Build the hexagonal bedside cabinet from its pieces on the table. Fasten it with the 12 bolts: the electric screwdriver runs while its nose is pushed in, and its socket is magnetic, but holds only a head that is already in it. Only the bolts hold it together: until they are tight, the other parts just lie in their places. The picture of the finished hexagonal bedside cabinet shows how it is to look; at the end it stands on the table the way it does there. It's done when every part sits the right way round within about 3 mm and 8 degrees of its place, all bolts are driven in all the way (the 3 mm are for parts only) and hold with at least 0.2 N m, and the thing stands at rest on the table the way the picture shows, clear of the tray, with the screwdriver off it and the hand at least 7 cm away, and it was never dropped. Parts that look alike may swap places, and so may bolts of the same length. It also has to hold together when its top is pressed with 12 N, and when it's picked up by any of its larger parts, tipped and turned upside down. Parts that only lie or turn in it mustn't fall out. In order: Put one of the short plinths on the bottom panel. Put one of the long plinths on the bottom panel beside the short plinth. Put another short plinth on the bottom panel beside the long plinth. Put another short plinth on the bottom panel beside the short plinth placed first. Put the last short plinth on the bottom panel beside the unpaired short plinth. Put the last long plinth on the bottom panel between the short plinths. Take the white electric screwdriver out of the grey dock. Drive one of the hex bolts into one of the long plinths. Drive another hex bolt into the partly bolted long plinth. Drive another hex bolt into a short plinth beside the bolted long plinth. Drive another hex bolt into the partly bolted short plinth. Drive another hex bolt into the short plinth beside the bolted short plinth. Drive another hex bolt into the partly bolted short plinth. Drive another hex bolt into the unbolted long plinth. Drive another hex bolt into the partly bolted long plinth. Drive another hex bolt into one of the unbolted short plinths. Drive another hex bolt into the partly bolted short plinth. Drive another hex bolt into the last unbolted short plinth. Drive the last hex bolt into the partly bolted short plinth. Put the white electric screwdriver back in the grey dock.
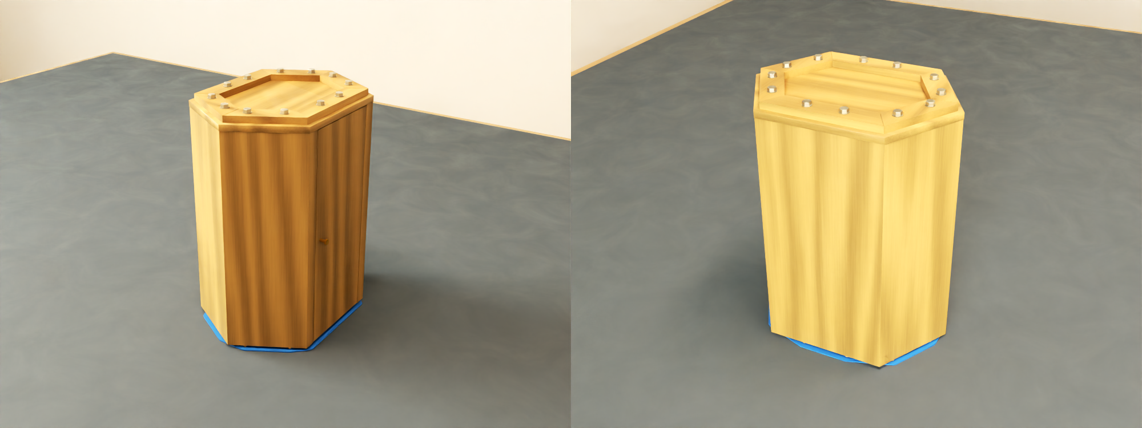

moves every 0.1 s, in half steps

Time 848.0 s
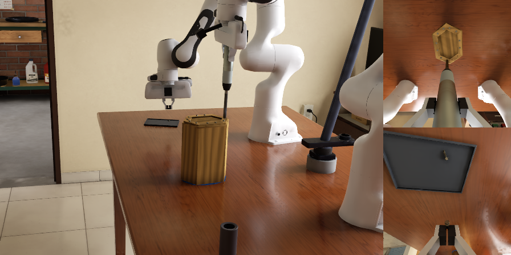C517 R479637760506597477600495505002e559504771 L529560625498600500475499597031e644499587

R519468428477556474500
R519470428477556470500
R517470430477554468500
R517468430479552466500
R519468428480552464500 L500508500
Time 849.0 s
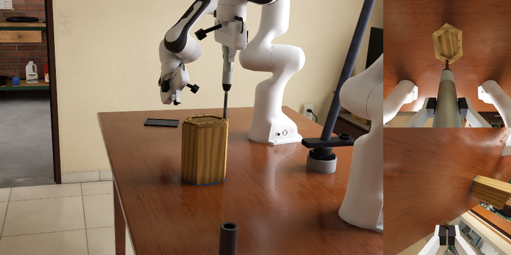C517 R489621722517574435541434437002e565499764 L529561625499600500475500597031e643499587

R519476428483540451500
R521476430483538449500
R521478428484536445500 L500508500
R519478428484532443500
R519478430486530443500
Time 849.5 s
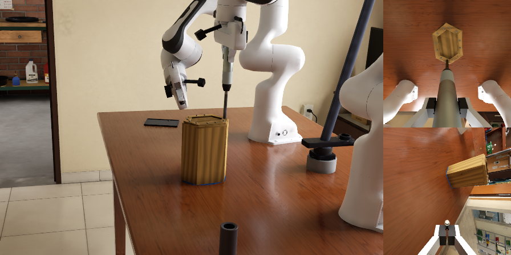C517 R494614701521552417477421444002e562500764 L529561625499600500475500597031e643499587

R519476430486528443500
R518474424486524441500
R520474422486522439500 L500508500
R520476424488520439500
R521478426488516439500
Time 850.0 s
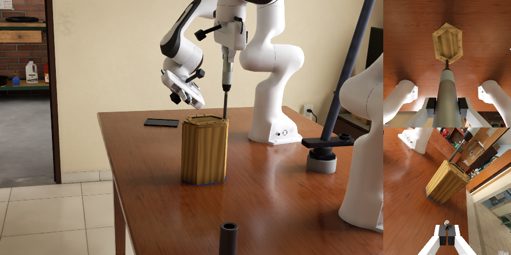C517 R499608681524529407426443463002e556502764 L529561625499600500475500597031e643499587

R519478426488512439500
R517478426488510437500 L500506498
R518482424488508437500
R519486428490506445500
R519488434492504459500
